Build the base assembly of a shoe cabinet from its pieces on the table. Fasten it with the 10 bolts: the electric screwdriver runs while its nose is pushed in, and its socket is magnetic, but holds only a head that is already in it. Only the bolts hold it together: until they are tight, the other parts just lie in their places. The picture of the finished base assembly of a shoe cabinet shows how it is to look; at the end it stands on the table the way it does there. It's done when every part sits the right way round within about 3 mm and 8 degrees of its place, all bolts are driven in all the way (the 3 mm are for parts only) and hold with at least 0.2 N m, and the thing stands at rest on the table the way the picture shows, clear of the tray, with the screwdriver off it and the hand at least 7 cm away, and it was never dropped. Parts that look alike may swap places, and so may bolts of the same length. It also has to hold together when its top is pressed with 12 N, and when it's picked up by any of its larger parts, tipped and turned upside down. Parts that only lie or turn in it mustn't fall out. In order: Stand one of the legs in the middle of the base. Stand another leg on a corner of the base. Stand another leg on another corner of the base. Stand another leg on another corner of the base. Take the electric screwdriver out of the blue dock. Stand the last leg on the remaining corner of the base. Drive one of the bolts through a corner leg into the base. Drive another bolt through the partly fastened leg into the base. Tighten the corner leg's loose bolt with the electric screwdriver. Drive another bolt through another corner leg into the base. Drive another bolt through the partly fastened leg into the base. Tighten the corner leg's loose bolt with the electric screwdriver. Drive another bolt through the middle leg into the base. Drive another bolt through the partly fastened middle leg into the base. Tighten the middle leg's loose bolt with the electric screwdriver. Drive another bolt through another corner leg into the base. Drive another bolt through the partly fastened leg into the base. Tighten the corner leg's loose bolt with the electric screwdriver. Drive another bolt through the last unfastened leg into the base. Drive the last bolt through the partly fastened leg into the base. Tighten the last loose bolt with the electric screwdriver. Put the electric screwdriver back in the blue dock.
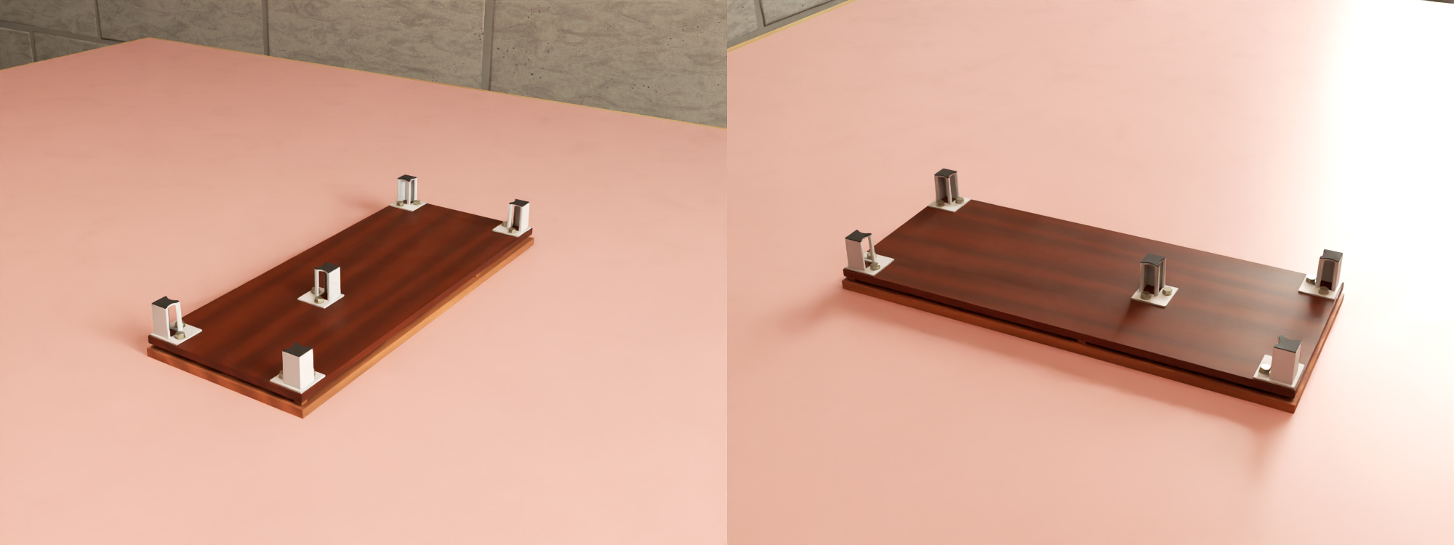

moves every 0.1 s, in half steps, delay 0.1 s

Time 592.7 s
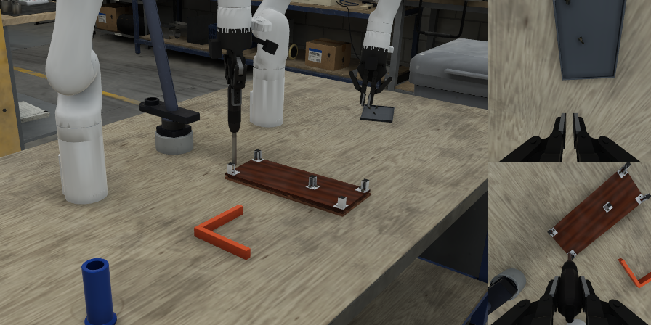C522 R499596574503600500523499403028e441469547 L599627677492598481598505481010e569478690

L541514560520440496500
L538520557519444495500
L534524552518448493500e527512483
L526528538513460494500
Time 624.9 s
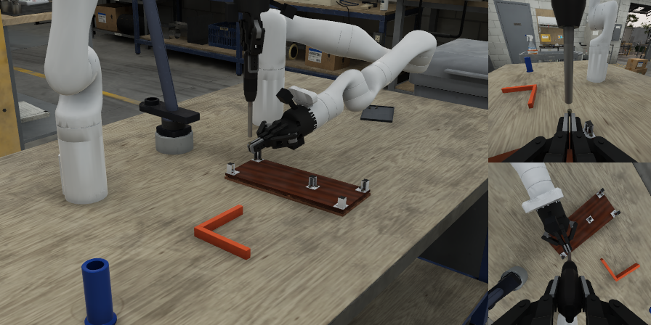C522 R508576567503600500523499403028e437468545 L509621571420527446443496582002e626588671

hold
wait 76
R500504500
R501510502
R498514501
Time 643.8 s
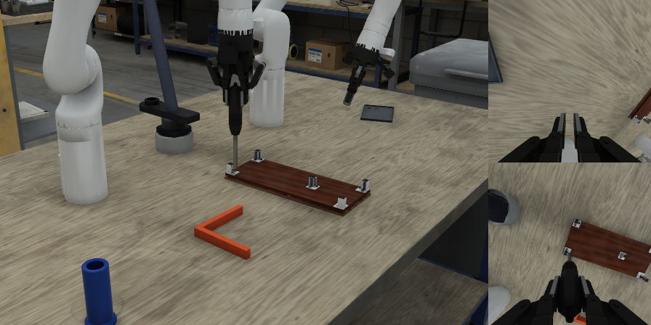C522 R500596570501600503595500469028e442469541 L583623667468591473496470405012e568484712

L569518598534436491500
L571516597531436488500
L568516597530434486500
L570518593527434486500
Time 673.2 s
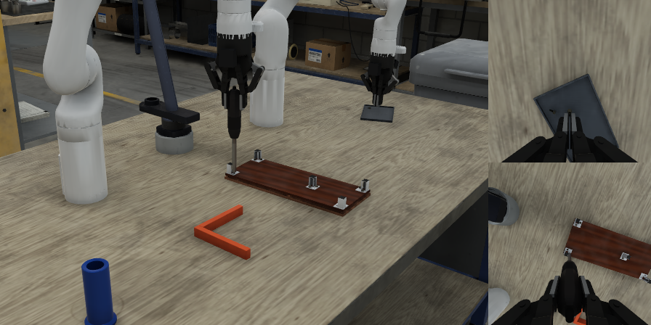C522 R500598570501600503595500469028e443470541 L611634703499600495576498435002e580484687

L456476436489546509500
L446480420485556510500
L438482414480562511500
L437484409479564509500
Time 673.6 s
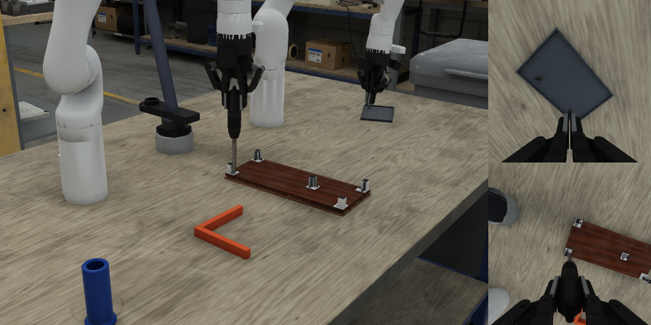C522 R500599570501600503595500469028e443470541 L600630686489599487546494411002e573480685

L434486409478564510500
L436488408475564507500
L436490408472564507500
L434492406469562507500
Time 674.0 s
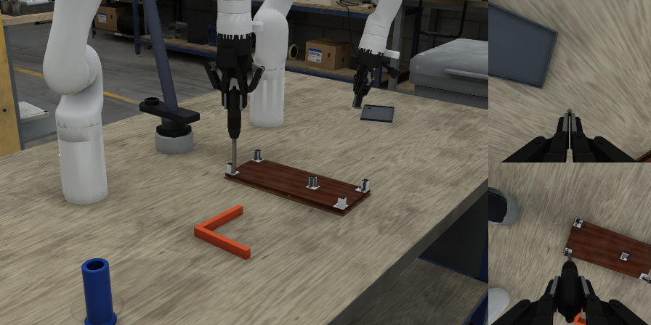C522 R500599570501600503595500469028e443470541 L585627666475595479501479402002e571479685

L433492405467560504500
L435492404466560502500
L436494405464558501500
L434496406462558500500
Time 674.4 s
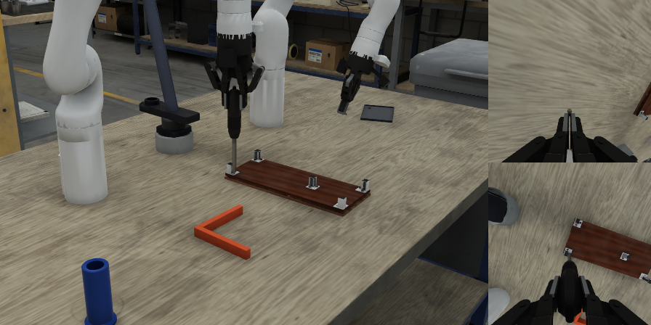C522 R500599570501600503595500469028e443470541 L570625646463589472460458419002e574481686

L434496406459556497500
L436498408459556497500
L436500408456554497500
L437500407453552497500
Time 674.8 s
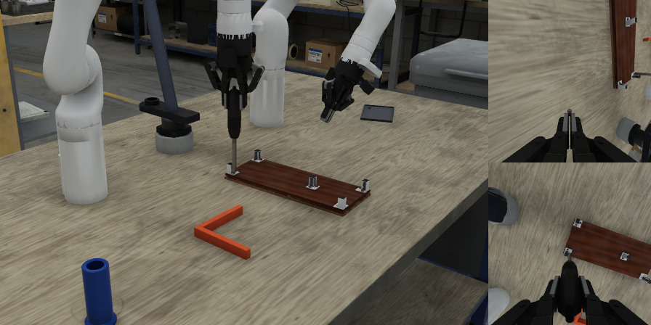C522 R500599570501600503595500469028e443470541 L555624627451580466432441457002e585488688

L436500408451550493500
L434500406451548491500
L434502406451546491500
L438502404448546490500
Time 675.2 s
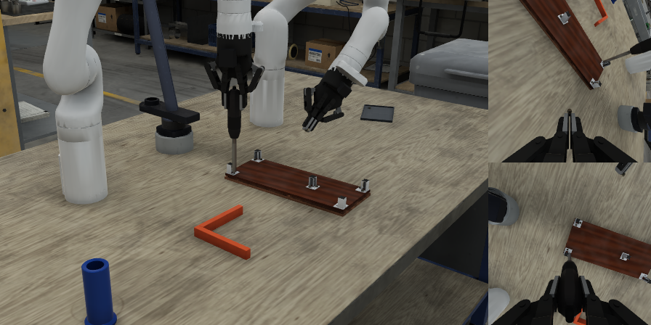C522 R500598570501600503595500469028e443470541 L541624608442571460421439506002e602504686

L439504405447544489500
L438506404447542489500
L436508405444540488500
L437510407443538487500
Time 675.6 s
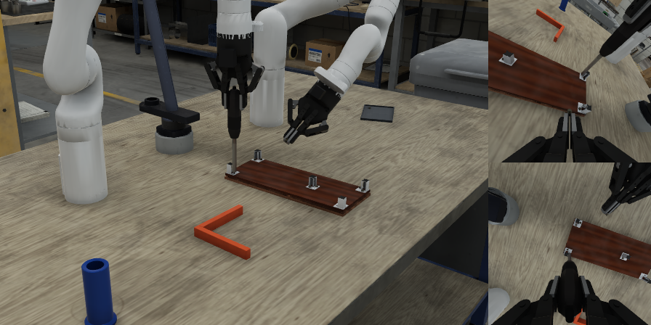C522 R500598570501600503595500469028e443470541 L527625590433560456426457553002e618528674

L439510408445534486500
L444512414450528486500
L452518428460522489500
L463524448471516493500
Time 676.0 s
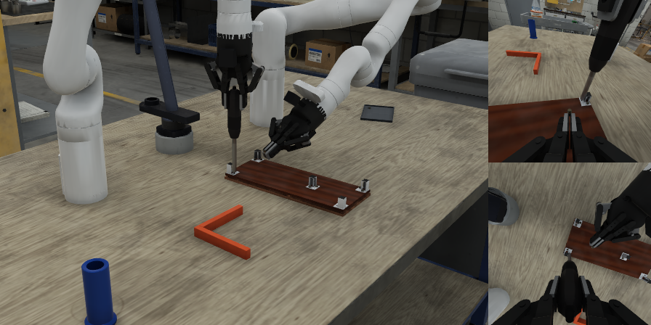C522 R500598570501600503595500469028e443470541 L515628573428550452439488578002e624550659

L476526468482508497500
L488526482492502499500
L495520491
L497512497
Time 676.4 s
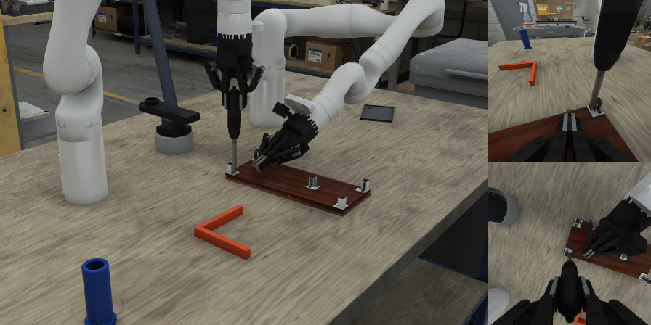C522 R500598570501600503595500469028e443470541 L511633569427547451442496581002e625560654

hold
hold
hold
hold
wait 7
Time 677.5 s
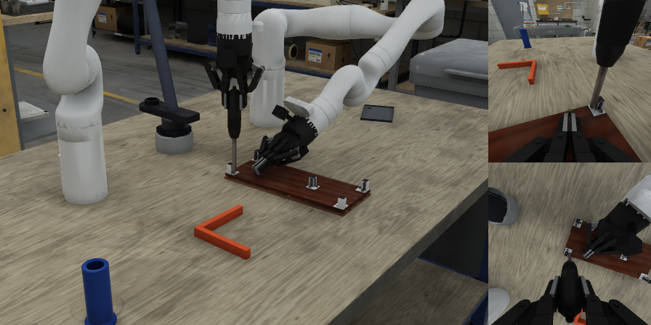C522 R500599570501600503595500469028e443470541 L511634569427547450442496581002e625561653

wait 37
L499502498
L499506498
R500500500 L500508500
L500508500
R500502500 L500506500
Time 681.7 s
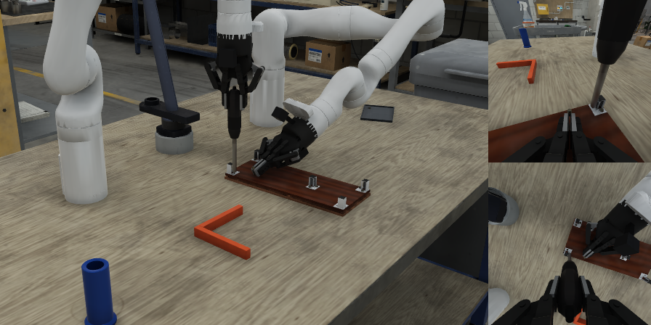C522 R500599570501600503595500469028e443470541 L511635569427547450442496581002e625562653

R502500499
hold
R501498502
hold
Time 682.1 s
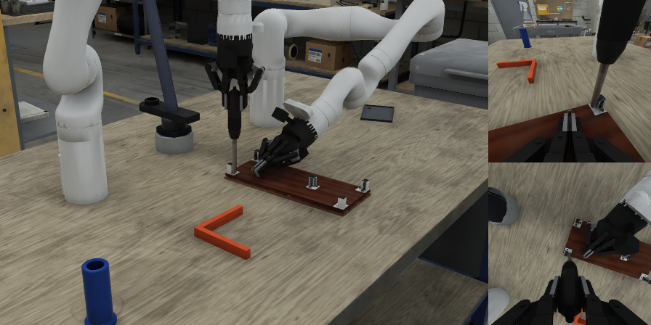C522 R500599570501600503595500469028e443470541 L511635569427547450442496581002e625562653

R497500503
R497500500
R497498497
R499498496
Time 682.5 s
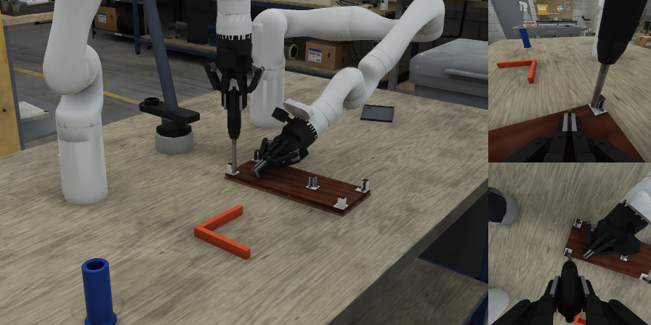C522 R500599570502600503595499469028e443470541 L511635569427547450442496581002e625562653

R502500496
R504500499
R503500503
R501500504
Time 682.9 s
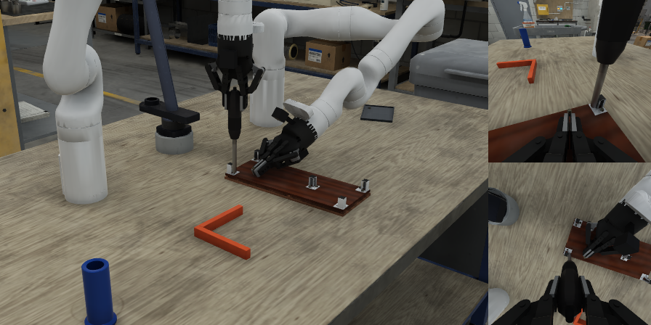C522 R500599570501600504595500469028e443470541 L511635569427547450442496581002e625562653

R498500501
hold
R499502498
hold
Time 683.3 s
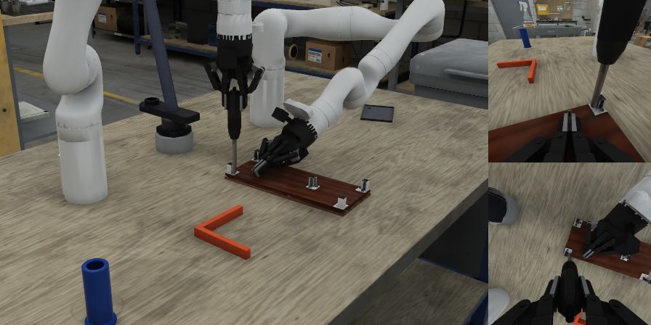C522 R500599570501600503595500469028e443470541 L511635569427547450442496581002e625562653

hold
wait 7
R500506500
R500508500
hold
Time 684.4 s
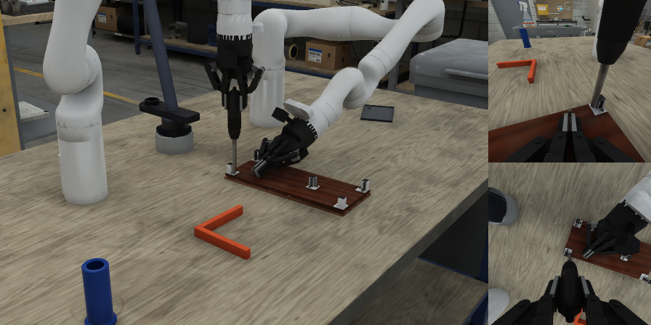C522 R500599570501600503595500469028e443470541 L511635569427547450442496581002e625562653

R499506498
hold
R500508500
hold
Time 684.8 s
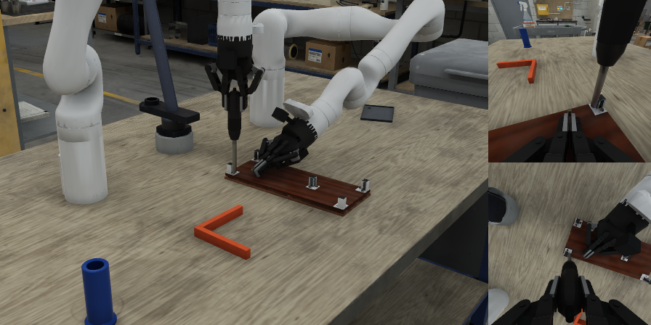C522 R500599570501600503595500469028e444470541 L511635569427547450442496581002e625562653

hold
R499506498
hold
R499508498
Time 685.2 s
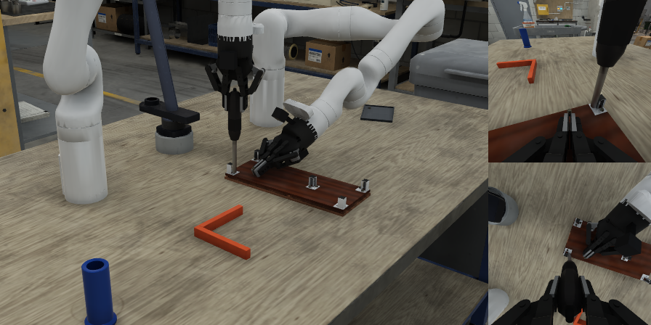C522 R500600570501600503595500469028e444470541 L511635569427547450442496581002e625562653

hold
hold
hold
R498508501
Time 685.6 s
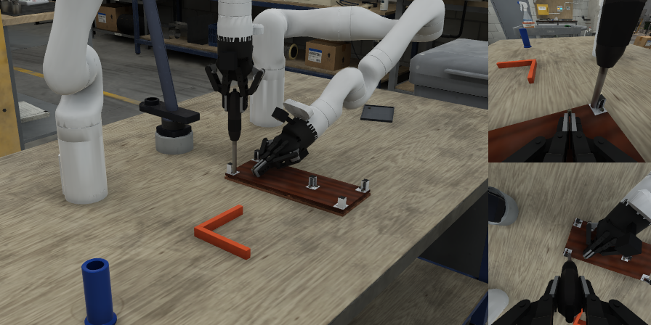C522 R500600570501600503595500469028e444470541 L511635569427547450442496581002e625562653

hold
R499508498
R499508498
hold
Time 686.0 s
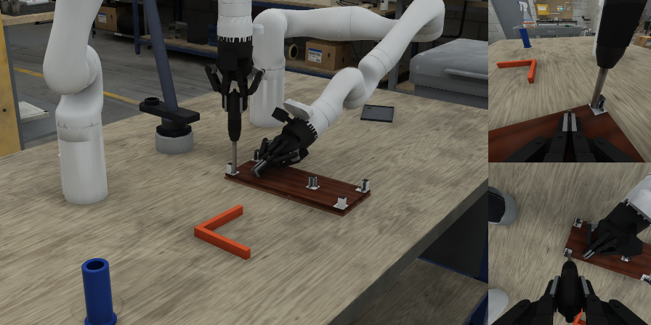C522 R500600570501600503595500469028e444470541 L511635569427547450442496581002e625562653

hold
R499508498
hold
hold
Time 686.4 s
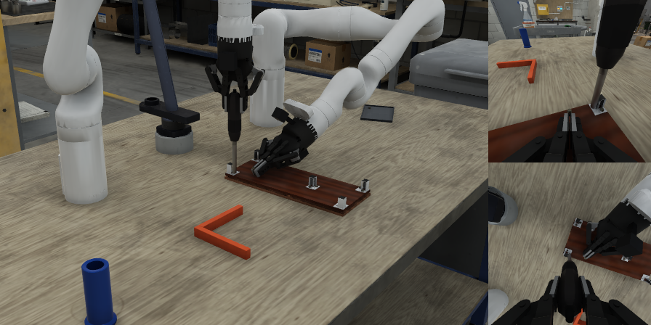C522 R500600570501600503595500469028e444470541 L511635569427547450442496581002e625562653

hold
hold
hold
hold
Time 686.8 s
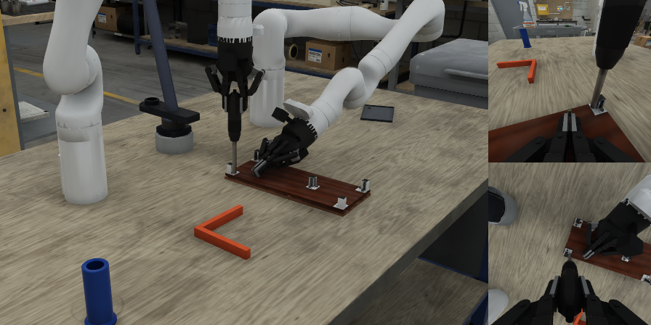C522 R500600570501600503595500469028e444470541 L511635569427547450442496581002e625562653

hold
hold
hold
hold
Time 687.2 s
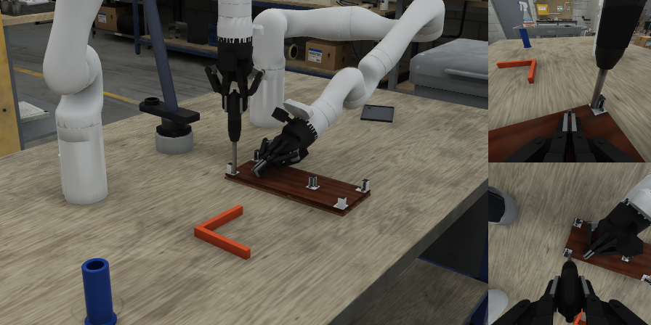C522 R500600570501600503595500470028e444470541 L511635569427547450442496581002e625562653

hold
hold
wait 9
R500504500
R500496500
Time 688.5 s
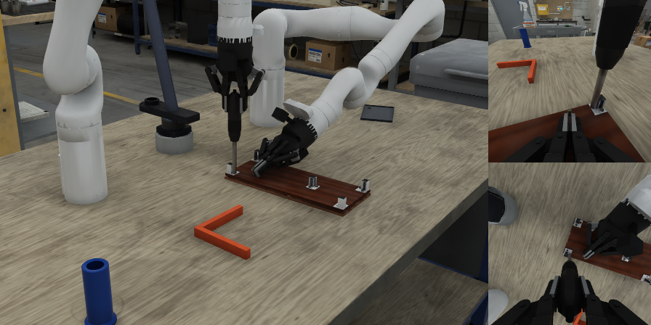C522 R500600570501600503595500469028e444470541 L511635569427547450442496581002e625562653

R500490500
R499490498
R502486499
R505488496
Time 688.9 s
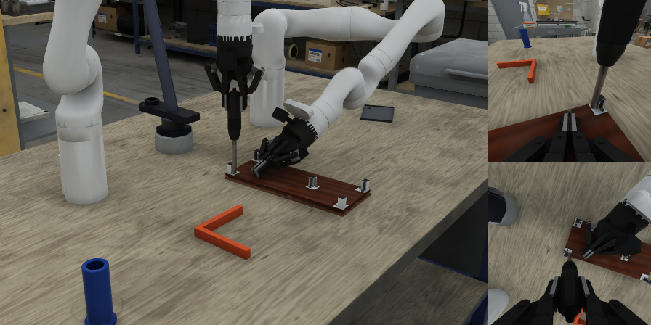C522 R500599570501600503595500469028e442470541 L511635569427547450442496581002e625562653

R508492501
R512496508
R510498515
R501500520
